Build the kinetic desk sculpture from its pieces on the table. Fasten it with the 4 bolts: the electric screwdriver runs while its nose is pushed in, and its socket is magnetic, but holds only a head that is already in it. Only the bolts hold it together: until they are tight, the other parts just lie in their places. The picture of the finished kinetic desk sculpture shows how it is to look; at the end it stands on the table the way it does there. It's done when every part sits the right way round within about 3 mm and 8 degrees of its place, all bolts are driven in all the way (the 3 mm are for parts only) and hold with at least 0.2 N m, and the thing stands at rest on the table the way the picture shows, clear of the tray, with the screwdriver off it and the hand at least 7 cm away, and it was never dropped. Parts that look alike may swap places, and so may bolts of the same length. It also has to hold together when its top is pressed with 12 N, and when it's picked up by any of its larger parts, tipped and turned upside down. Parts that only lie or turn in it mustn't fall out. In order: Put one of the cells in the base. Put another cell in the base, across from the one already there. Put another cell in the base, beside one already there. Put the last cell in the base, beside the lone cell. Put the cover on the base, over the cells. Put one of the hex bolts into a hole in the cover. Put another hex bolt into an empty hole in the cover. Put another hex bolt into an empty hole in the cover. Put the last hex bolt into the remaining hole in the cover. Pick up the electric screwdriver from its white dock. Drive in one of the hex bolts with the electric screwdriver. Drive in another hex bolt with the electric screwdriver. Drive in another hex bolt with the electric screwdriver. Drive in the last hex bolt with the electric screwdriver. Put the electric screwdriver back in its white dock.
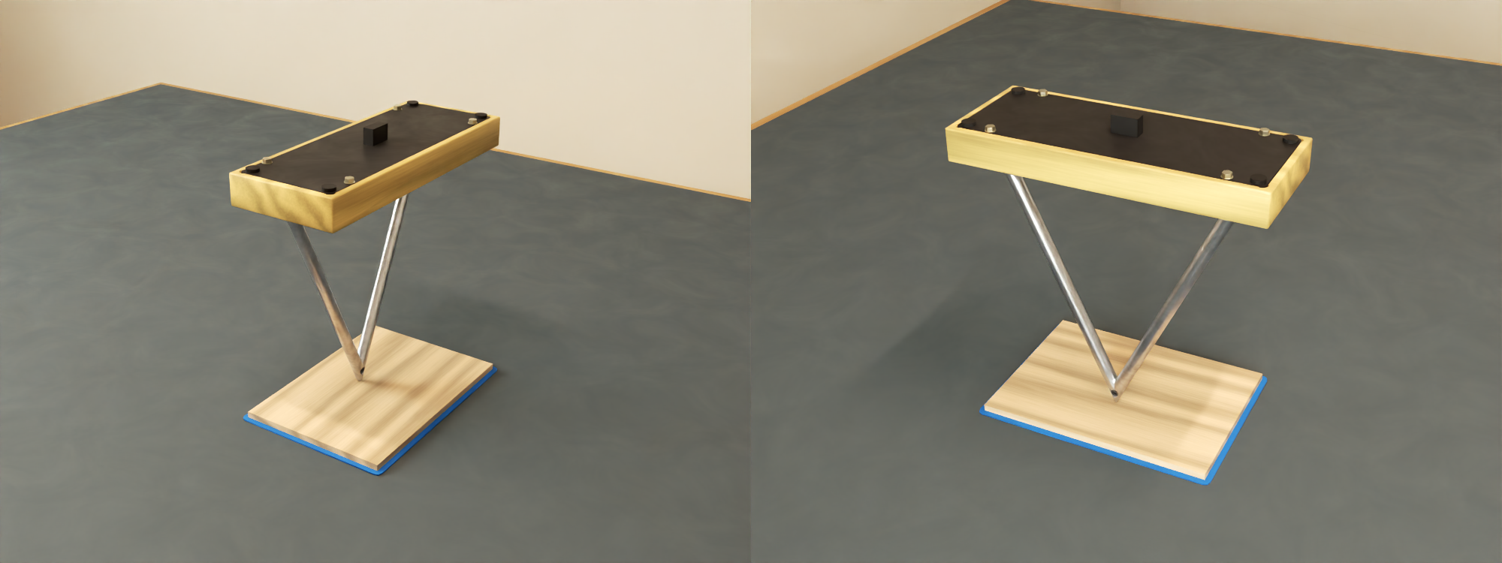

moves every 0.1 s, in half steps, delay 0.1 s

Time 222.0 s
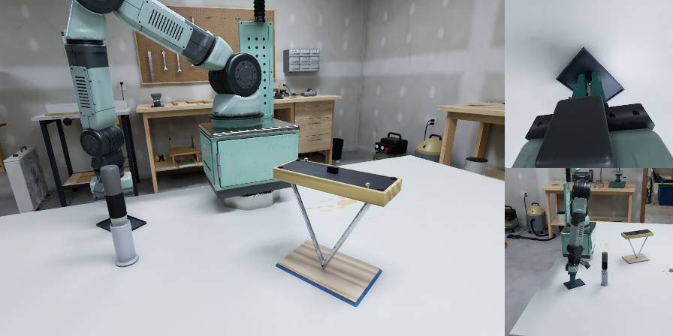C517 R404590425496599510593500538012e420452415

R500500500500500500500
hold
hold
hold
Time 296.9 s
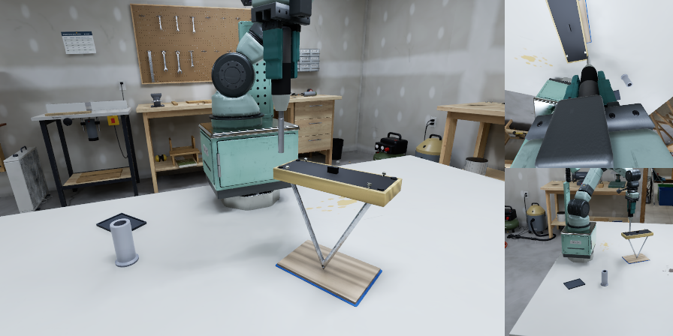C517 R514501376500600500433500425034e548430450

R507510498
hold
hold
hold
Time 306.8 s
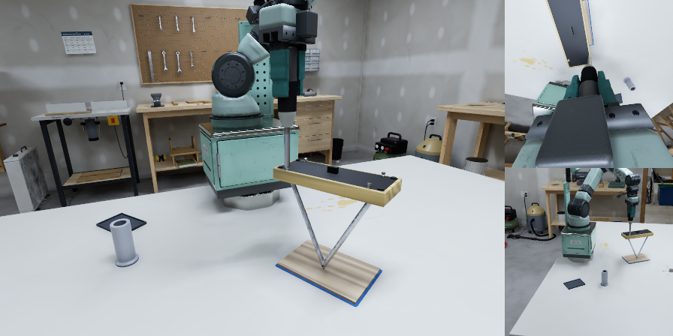C517 R514506377500600500434500425034e549431450

R506478496
R509496497
R507506498
R502504501
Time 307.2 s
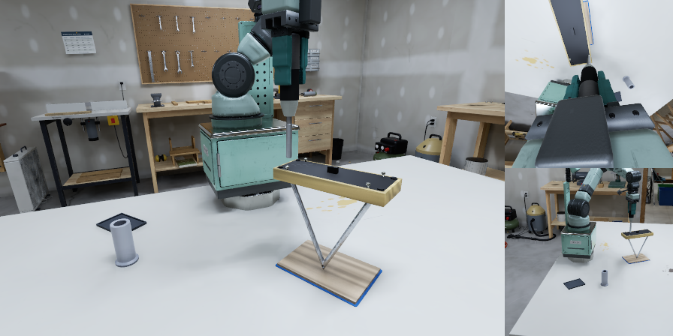C517 R516503377499600500434499425034e549431450

hold
hold
hold
hold
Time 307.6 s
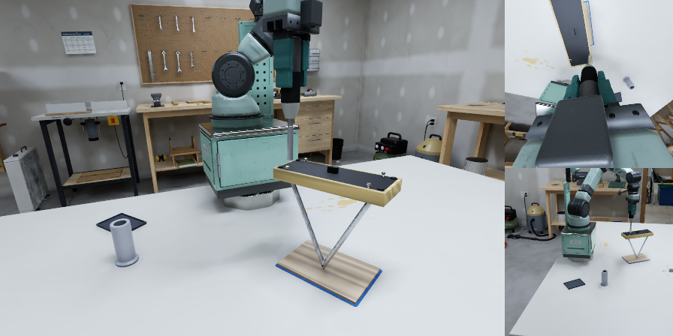C517 R516503377499600500434499425034e549431450

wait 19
R498500499
R497502501
R497504503
R495506503
R495508503
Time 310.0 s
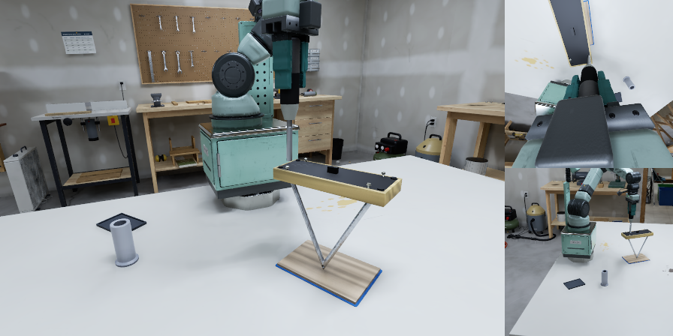C517 R515504377499600500434499425034e549431450

R495508503
R497508503
R500506500
R501506498
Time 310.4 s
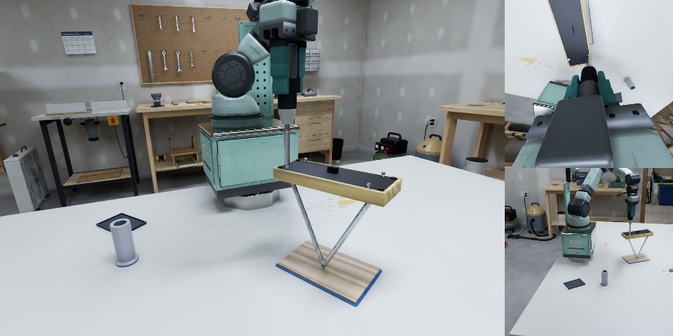C517 R514507378499600500434499425034e549431450

R500506500
R499506502
R499508502
R499510502
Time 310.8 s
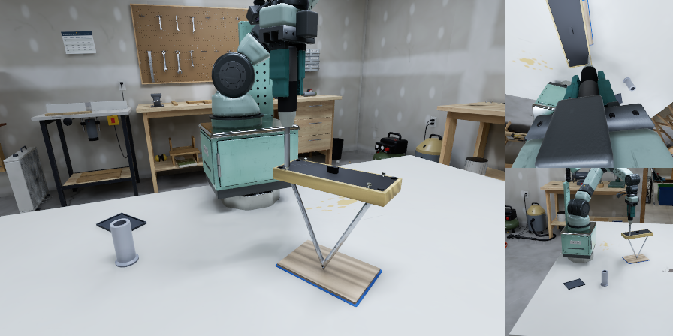C517 R514507377500600499434499425034e549431449

R499510502
R499510502
R499510502
hold
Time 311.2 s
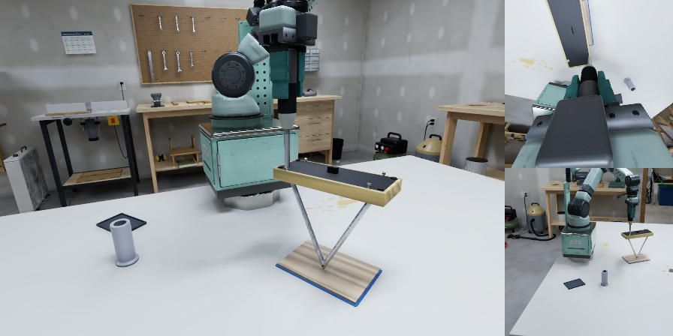C517 R514508377500600499434499425034e549431449

hold
R499510504
hold
hold
